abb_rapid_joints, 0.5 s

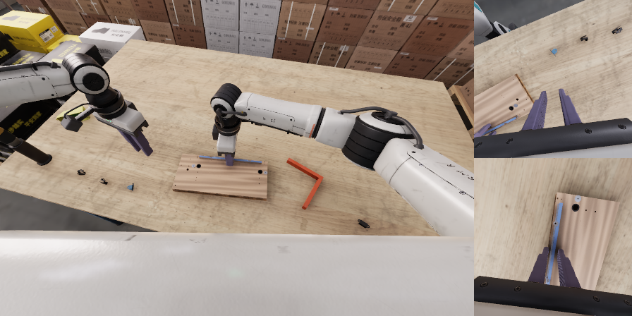R joints 65 3 -85 68 -115 84 -19, 472 29 36, 0 0 -100, -100 9 0, 22. L joints 88 55 -105 99 86 -74 19, 461 300 109, 0 0 -100, 42 91 0, 29. Torso joints 400. Base. Camera 138 1 593, 52 1 -86, 1 -100 0
T_ROB_R: MoveAbsJ [65.0,2.6,-85.1,68.0,-114.6,83.9,-19.2], vmax, fine, tool0;
T_ROB_R: g_MoveTo 21.8;
T_ROB_L: MoveAbsJ [87.9,55.4,-104.9,98.7,86.4,-74.0,19.1], vmax, fine, tool0;
T_ROB_L: g_MoveTo 29.0;
Set_torso [399.9];
Set_base [0.0,0.0,0.0];

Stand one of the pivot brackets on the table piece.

T_ROB_R: MoveAbsJ [66.5,3.3,-84.2,70.2,-113.6,85.9,-18.3], vmax, fine, tool0;
